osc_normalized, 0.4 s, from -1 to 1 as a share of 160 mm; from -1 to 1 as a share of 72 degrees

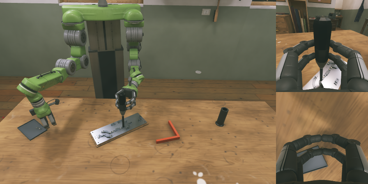R 508 -363 43, -4 13 -99, 94 33 0, 0, tips 18 -7 130, 18 6 130, -18 7 131, -18 -6 130. L 588 26 175, 86 -50 -11, -50 -87 0, 27, tips 19 21 146, 18 -22 146, -18 -21 145, -18 21 146. Base. Camera 1292 -64 717, -81 20 -55, 23 97 1

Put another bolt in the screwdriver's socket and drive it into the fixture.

[0.014, 0.115, -0.002, -0.013, 0.002, -0.218, 1.00, 0.000, 0.000, 0.000, 0.000, 0.000, 0.000, 0.000, 0.000, 0.000, 0.000, 0.000, 0.000, -0.001, 0.002, -0.008, 0.000, 0.000, 0.000, 0.81, 0.000, 0.000, 0.000, 0.000, 0.000, 0.000, 0.000, 0.000, 0.000, 0.013, -0.005, -0.006, 0.000, 0.000, 0.000]
